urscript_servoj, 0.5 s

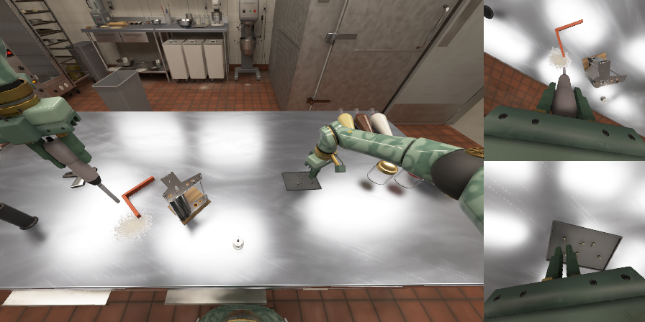R joints 87 36 -101 63 -114 82 155, 589 -299 43, 0 0 -100, -49 87 0, 8. L joints 128 74 -100 116 -121 128 17, 404 363 327, 0 0 -100, 33 -94 0, 34. Torso joints 298. Base. Head 0 46. Camera 162 0 574, 69 0 -72, 0 -100 0
servoj([1.5113, 0.6235, -1.7669, 1.0976, -1.9950, 1.4315, 2.7100]) # right
rq_move(236) # right
servoj([2.2276, 1.2829, -1.7500, 2.0167, -2.1061, 2.2278, 0.2917]) # left
rq_move(176) # left
set_torso([0.298])
set_base([0.000, 0.000, 0.0000])
set_head([-0.0005, 0.8069])

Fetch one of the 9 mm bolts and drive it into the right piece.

servoj([1.4552, 0.6029, -1.7550, 1.0521, -1.9874, 1.3835, 2.7062]) # right
rq_move(234) # right
servoj([2.2294, 1.2818, -1.7495, 2.0160, -2.1061, 2.2308, 0.2919]) # left
rq_move(199) # left
set_head([-0.0018, 0.8077])
